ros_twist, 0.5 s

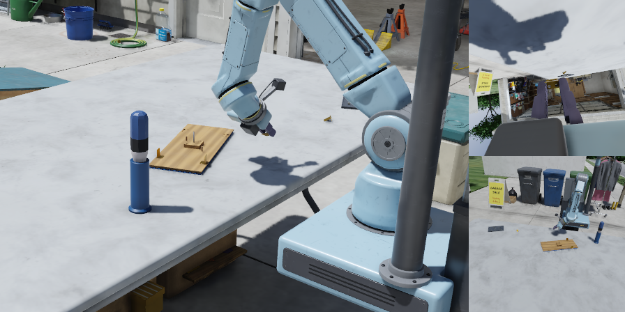R 459 -160 76, -4 -73 -68, 100 -6 0, 17. Base. Camera -468 1252 680, 55 -75 -37, -80 -60 4

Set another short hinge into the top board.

twist: {linear: {x: 0.150, y: -0.004, z: 0.012}, angular: {x: 0.68, y: -0.17, z: -0.65}}
gripper: {position: 0.011}
cmd_vel: {linear: {x: 0.000, y: 0.000}, angular: {z: 0.000}}
